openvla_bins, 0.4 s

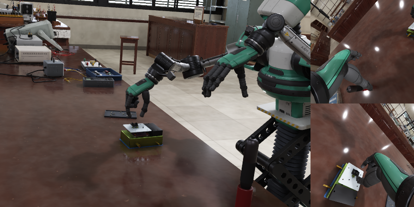R -73 39 1472, -10 95 30, -92 3 -40, 19, tips 15 23 124, 15 71 125, 7 44 74, -10 41 66, -21 39 59. L 196 -31 1096, -9 97 23, 97 4 22, 96, tips 15 12 123, 21 -106 124, 4 -106 125, -13 -107 122, -28 -104 102. Base. Camera 540, 8 -96 -26

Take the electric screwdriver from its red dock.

139 83 157 126 131 127 52 128 128 128 128 128 128 128 128 128 128 128 128 128 128 128 138 106 112 114 178 151 255 128 128 128 128 128 128 128 128 128 128 128 128 128 128 128 128 128 128
